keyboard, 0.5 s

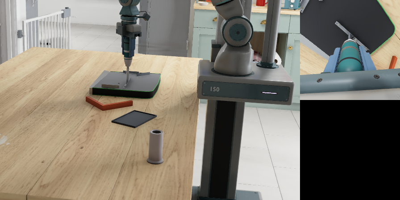R -72 422 2034, 1 100 -1, 65 -1 -76, 36. Base. Camera 581, 1 29 96, 100 -4 0

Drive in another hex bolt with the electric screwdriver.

> x10
